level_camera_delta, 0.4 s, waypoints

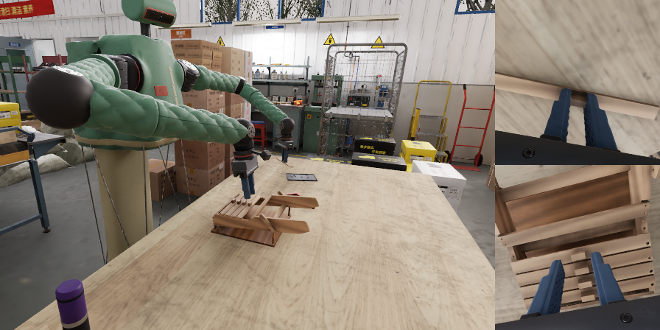R 16 376 905, 15 99 -6, -36 0 -93, 32. L 234 471 1655, 0 100 0, -34 -1 94, 17. Camera 1248, 1 29 96, 100 -3 0

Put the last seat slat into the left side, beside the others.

R496480489500500500526 L499475495500500500483
